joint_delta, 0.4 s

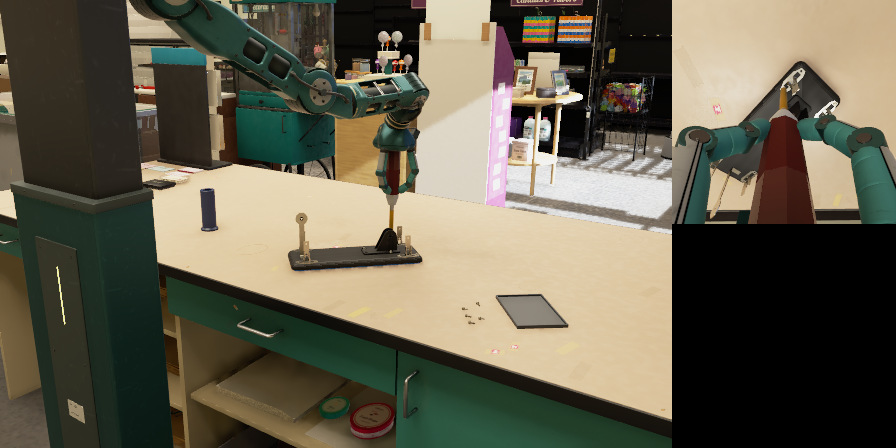R joints 19 51 43 38 -87 103, 624 -122 164, -5 0 -100, -52 -86 2, 24, tips 0 -21 151, 18 11 151, -16 9 151. Torso joints 728. Base. Camera -717 -969 543, 76 58 -28, 60 -80 -1

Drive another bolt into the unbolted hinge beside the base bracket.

R499503483500511492485t499526486i481476484m516479486 B500500500
